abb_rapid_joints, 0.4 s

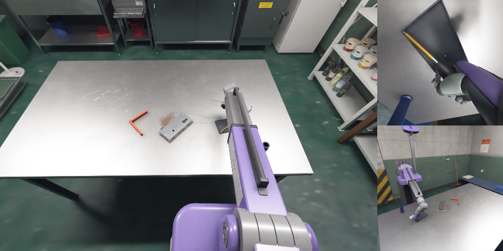R joints 4 73 251 -29 -97 -30, 627 -148 42, -77 -56 -29, 35 1 -94, 0, tips 36 66 102, 19 32 74, 5 29 74, -9 26 69, -20 27 69. Torso joints 685. Base. Head 1 55. Camera 29 172 894, 57 1 -82, 2 -100 0
MoveAbsJ [3.8,72.7,251.4,-29.1,-96.6,-30.3], vmax, fine, tool0;
g_MoveTo 0.0;
Set_thumb [35.8,65.5,101.6];
Set_index [18.8,31.5,73.5];
Set_middle [5.5,28.6,74.4];
Set_ring [-8.6,25.9,68.7];
Set_little [-20.2,27.2,69.1];
Set_torso [685.0];
Set_base [0.0,0.0,0.0];
Set_head [1.0,55.0];

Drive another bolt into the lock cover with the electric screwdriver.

MoveAbsJ [4.1,73.2,253.1,-29.3,-96.6,-30.7], vmax, fine, tool0;
Set_thumb [34.2,71.0,98.4];
Set_index [20.1,30.3,64.6];
Set_middle [5.5,28.5,74.2];
Set_ring [-8.7,27.9,50.7];
Set_little [-17.2,27.2,50.2];
Set_head [0.9,55.0];
